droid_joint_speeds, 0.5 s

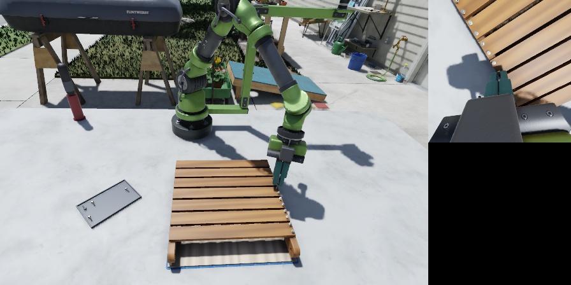R joints -41 29 -1 103 -34 48 62, 384 248 77, 27 -10 -96, -35 -94 0, 6. Camera 838 10 551, -80 8 -60, 7 100 5

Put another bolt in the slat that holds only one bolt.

[0.00, 0.01, 0.00, 0.00, 0.00, -0.02, 0.01, 1.00]
